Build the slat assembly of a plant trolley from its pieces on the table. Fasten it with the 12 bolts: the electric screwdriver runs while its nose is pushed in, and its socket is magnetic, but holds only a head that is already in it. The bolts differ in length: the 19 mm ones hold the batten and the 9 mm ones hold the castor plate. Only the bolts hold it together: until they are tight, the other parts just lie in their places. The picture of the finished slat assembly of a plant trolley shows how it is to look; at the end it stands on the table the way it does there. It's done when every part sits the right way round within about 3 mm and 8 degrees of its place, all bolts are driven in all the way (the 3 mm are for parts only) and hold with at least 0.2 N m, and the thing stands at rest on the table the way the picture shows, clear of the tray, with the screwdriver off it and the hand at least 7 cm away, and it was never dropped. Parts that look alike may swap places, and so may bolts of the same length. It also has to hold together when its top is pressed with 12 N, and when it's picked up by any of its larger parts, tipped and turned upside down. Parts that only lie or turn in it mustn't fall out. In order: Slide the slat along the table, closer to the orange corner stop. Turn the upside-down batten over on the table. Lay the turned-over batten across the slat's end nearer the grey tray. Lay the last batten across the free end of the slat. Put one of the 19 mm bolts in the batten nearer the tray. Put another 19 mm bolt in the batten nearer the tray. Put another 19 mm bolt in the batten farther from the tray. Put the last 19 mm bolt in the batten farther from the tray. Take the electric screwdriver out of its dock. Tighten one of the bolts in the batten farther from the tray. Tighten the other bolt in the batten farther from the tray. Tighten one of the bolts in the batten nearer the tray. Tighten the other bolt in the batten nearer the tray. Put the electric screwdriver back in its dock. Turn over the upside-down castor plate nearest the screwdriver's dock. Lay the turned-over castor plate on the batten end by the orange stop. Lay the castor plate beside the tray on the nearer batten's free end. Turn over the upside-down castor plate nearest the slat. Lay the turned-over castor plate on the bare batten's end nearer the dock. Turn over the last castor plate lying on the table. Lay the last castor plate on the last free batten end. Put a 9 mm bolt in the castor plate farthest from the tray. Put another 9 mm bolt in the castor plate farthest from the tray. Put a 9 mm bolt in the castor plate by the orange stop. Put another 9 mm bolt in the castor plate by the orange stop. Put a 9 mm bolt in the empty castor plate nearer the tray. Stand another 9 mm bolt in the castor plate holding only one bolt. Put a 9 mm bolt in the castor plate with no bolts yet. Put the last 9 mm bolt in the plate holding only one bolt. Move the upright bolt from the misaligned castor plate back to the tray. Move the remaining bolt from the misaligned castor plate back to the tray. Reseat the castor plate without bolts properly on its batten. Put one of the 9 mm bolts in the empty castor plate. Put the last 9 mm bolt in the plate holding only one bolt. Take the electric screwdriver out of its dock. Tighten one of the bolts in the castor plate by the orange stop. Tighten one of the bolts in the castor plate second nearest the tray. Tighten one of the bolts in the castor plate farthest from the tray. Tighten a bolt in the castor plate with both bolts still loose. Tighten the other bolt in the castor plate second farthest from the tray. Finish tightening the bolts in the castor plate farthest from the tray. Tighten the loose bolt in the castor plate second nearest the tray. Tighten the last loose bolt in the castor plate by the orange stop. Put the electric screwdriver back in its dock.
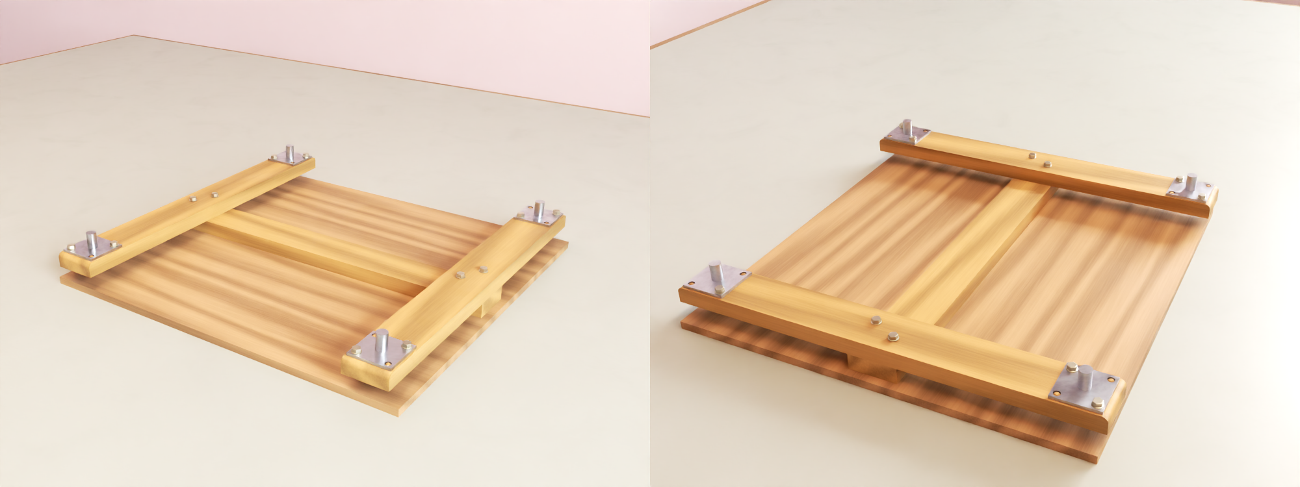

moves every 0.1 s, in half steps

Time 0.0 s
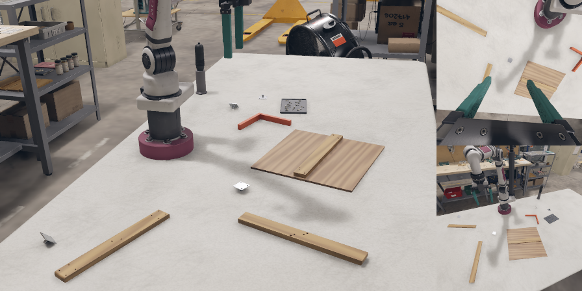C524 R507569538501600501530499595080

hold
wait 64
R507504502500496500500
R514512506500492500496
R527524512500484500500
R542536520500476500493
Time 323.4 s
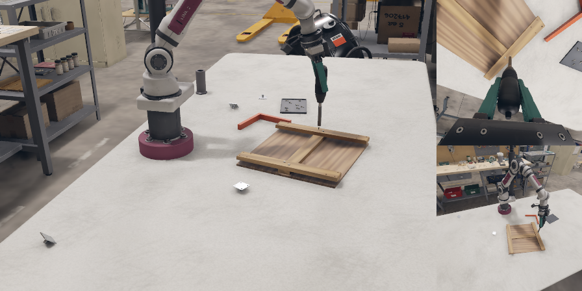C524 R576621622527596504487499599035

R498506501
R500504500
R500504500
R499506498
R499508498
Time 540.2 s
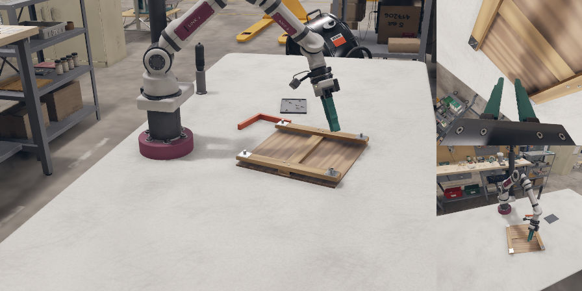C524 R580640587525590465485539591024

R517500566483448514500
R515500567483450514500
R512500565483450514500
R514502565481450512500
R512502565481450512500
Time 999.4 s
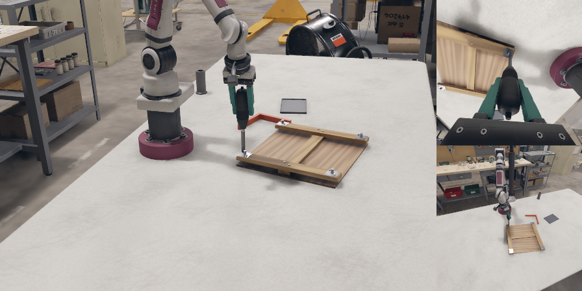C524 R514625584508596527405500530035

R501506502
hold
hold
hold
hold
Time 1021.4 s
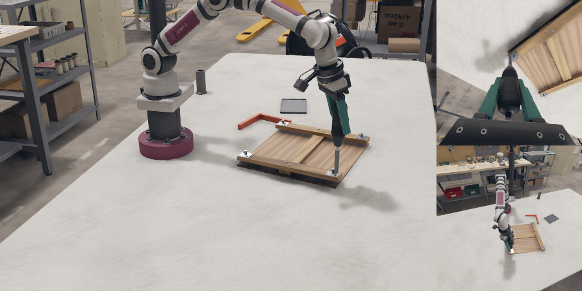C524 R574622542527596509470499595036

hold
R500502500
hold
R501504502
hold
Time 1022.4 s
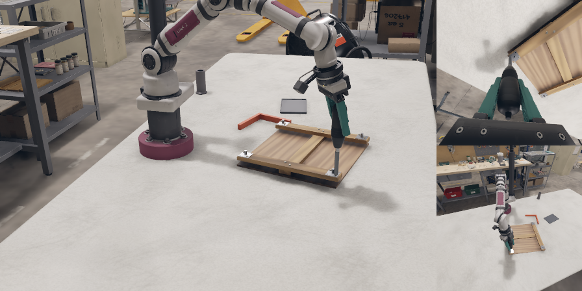C524 R574623542526596509470499595036

R500506500
R500506500
R500508500
hold
R498508501
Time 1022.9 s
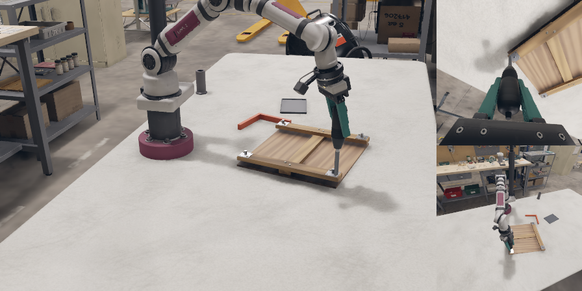C524 R574623542526596509470499595036

hold
hold
hold
hold
hold
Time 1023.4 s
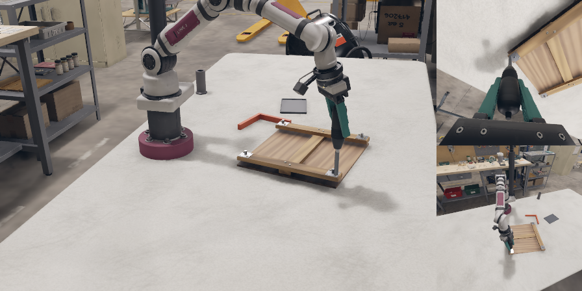C524 R574623542527596509470499595036

hold
hold
hold
hold
R501506502
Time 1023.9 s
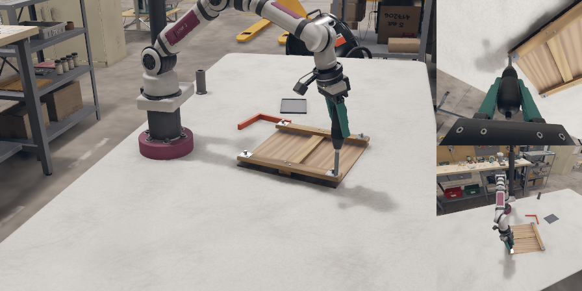C524 R574624542527596509470500595036

hold
R500506500
R500506500
hold
R500506500
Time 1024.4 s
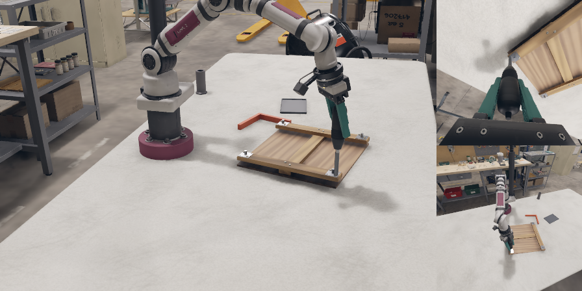C524 R574624542527596509470499595036

hold
hold
hold
R500506500
R500508500
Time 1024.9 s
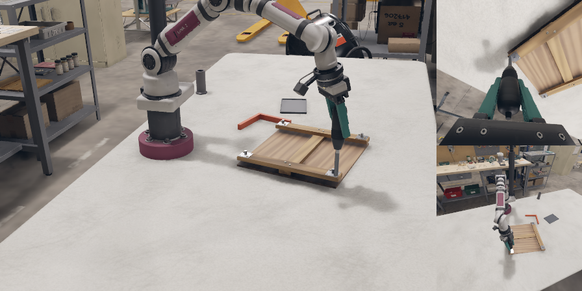C524 R574624542527596509470499595036

hold
hold
hold
hold
hold
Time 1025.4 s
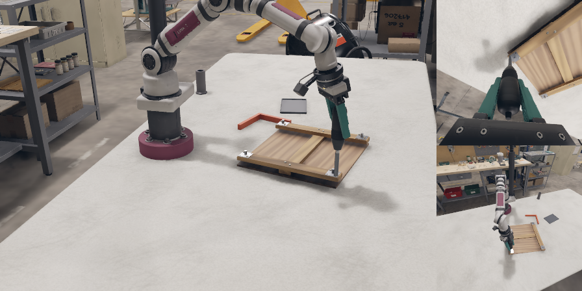C524 R574624542527596509470499595036

R500508500
hold
hold
hold
hold
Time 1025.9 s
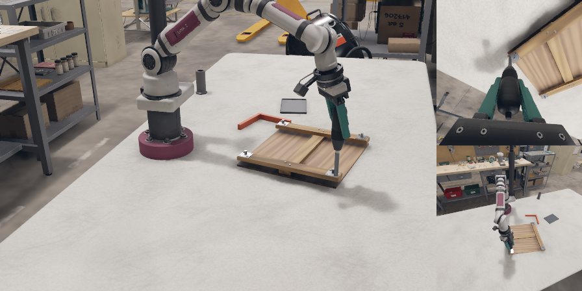C524 R574624542527596509470499595036

hold
hold
R498506501
hold
hold
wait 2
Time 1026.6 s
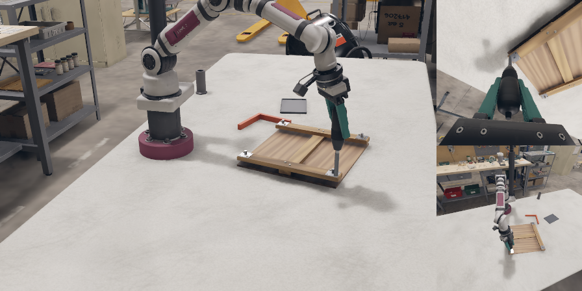C524 R574624542527596509470499595036

hold
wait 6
R499504504496500501500
R498500507493500498500
R496498514486500496500
R494498521482500495500
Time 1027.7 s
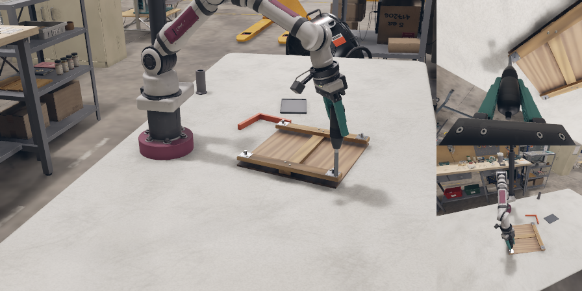C524 R573624544529596501471508595036

R493498519480500496500
R494498514484498497500
R499498504496498501500
R502494493508500504500
R503494484514500506500
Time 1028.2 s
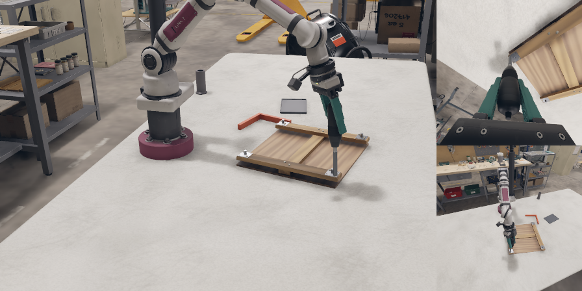C524 R573623546529596498470511595036

R506494479518500505500
R507496477518500505500
R508496479518502505500
R503490491509500501500
R499484503497500499500
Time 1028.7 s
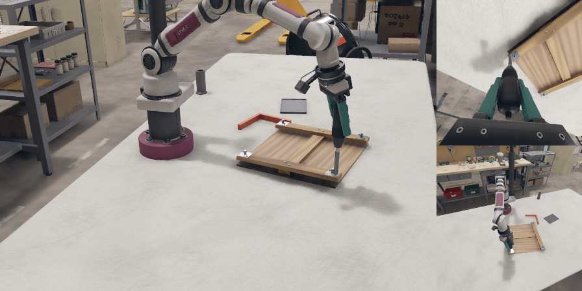C524 R574622542526596511470497595036

R498482507
R498480507497502499500
R495478516500506500500
R491478532500510500500
R491484537500510500500
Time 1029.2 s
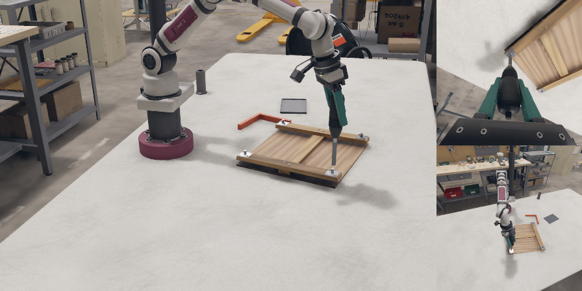C524 R573617547527596507475500597036

R493490530500508500500
R495494518501506502500
hold
hold
hold
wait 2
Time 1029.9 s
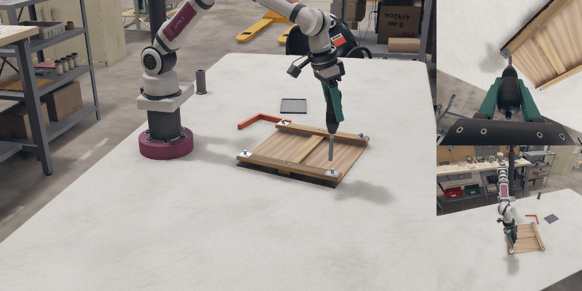C524 R572616550527596507478499598036

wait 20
R500500500
R500504500
R500510500
R498518501
R498522501
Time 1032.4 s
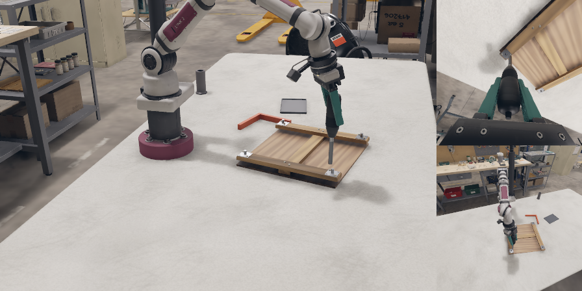C524 R572620550527596507478499598036

R497520499
R497514499
R500510500
R500506500
hold
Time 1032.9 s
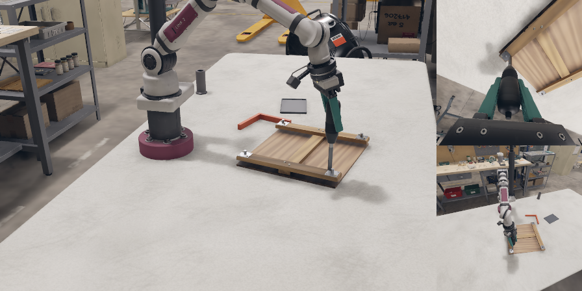C524 R572623550527596507478499598036

R499500498
R500500500500500500500
R500502500
hold
R498500501
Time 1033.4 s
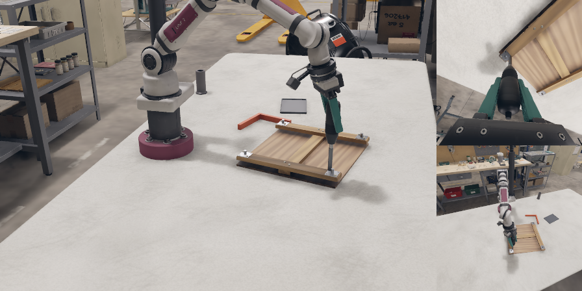C524 R572624550527596507478499598036

R498502501
R499502498
R499504498
hold
R500506500
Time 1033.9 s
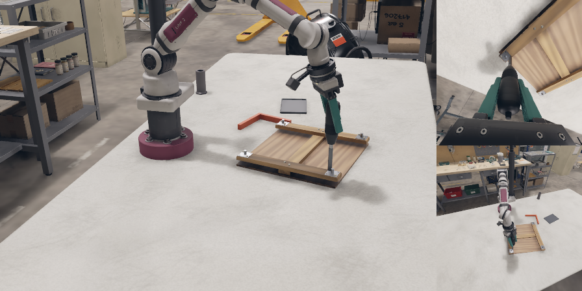C524 R572624550527596507478499598036

hold
R501506502
R501508502
hold
hold
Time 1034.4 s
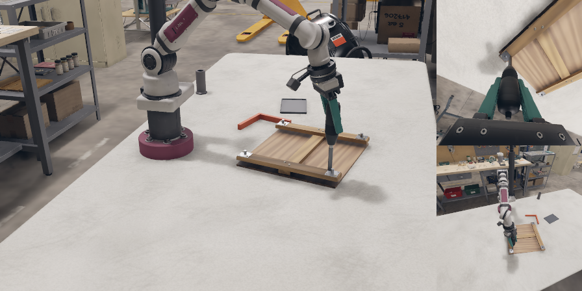C524 R572624550527596507478499598036

R500506500
hold
hold
hold
hold
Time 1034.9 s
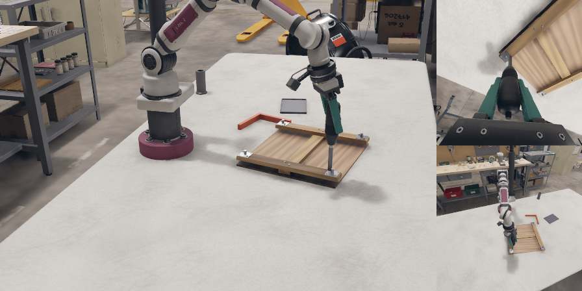C524 R572624550527596507478499598036

hold
hold
hold
hold
hold
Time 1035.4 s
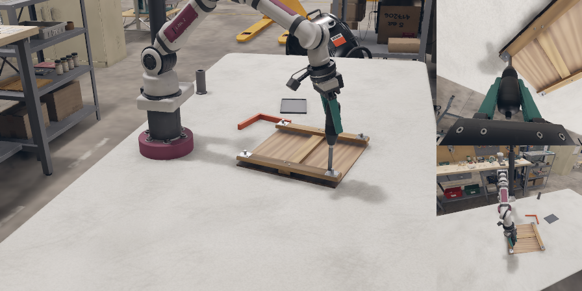C524 R572624550527596507478499598036

hold
hold
R499504503497500499500
R498498507493500498500
R498496513487500498500
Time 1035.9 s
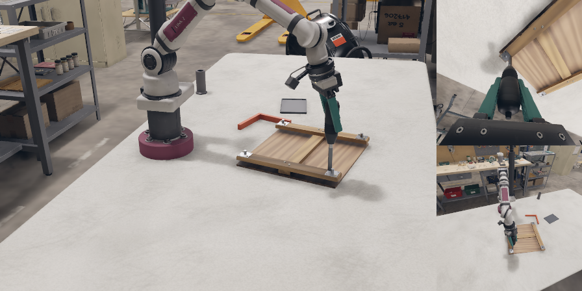C524 R571624551528596503479503598036

R496500520480500496500
R494500521480500496500
R495498516484500497500
R497498503494498502500
R501496491508498504500
